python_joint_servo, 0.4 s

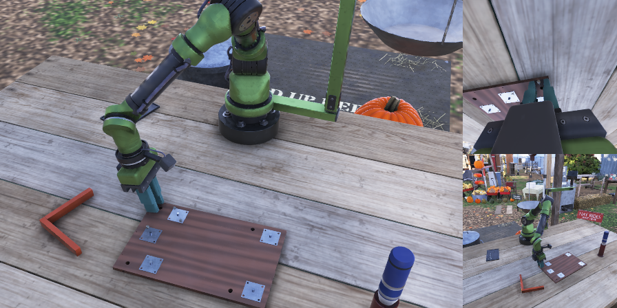R joints -17 43 -48 109 32 68 10, 377 -92 783, -1 20 -98, -100 -6 0, 17. Camera 966 331 1502, -72 -29 -64, -36 93 -1
arm.servo_j([-0.303, 0.749, -0.833, 1.907, 0.555, 1.188, 0.170])
arm.gripper.move(0.017)

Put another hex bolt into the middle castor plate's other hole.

arm.servo_j([-0.151, 0.772, -0.761, 1.837, 0.525, 1.323, 0.060])
